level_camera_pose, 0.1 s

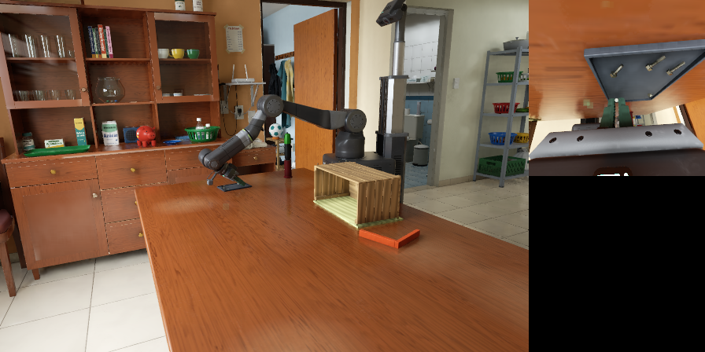R -122 427 1648, 65 66 38, -51 0 86, 6. Base. Camera 1210, -1 23 97, 100 3 0
R470607662565566538449500586006 B500500500

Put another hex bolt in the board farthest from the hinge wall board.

R470601658563568538445503584000
